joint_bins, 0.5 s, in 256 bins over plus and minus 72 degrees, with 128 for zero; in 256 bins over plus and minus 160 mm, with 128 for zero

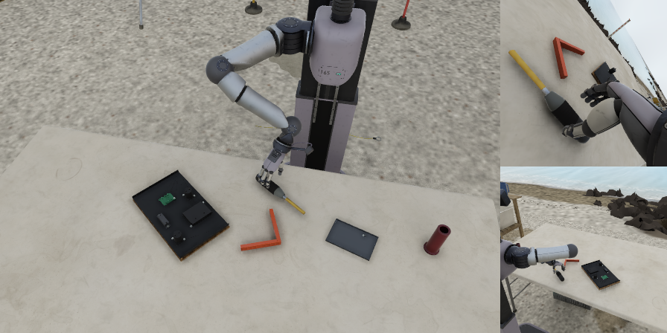R joints 88 48 54 125 31 80 -54, 414 -145 65, 0 0 -100, 86 -51 0, 60, tips 12 3 105, 18 75 106, 3 76 105, -11 76 102. Torso joints 806. Base. Camera 1268 -29 1125, -64 -15 -76, -21 98 -1

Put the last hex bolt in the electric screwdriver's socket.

128 128 128 128 128 128 128 191 128 128 128 128 128 128 128 128 128 128 128 128 128 128 198 128
